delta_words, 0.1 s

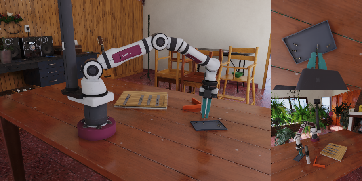R 334 417 991, -7 100 -3, -90 -5 43, 6. Camera 457, 0 28 96, 100 1 0

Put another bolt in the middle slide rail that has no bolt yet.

R left 34 up 13 away 21 tipaway 9 ccw 5 tipleft 2 close 6
